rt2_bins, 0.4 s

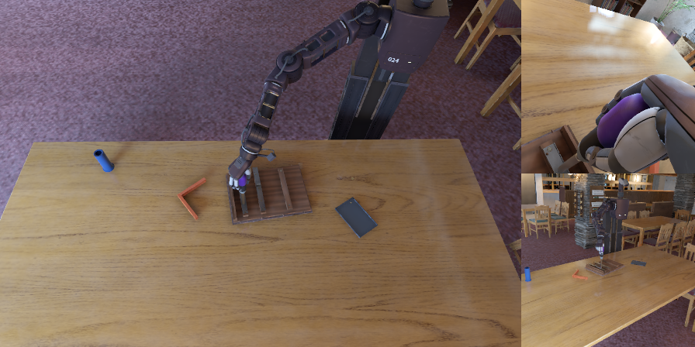R 615 -477 181, 11 12 -99, 78 -62 1, 22, tips 13 22 104, 20 55 105, 5 58 105, -8 36 47, -18 35 43. Base. Camera 1162 -314 1180, -52 -9 -85, -21 98 2

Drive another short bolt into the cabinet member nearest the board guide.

0 127 128 121 128 128 127 236 129 135 124 127 125 127 128 125 126 128 128 128 128 128 128 128 128 128
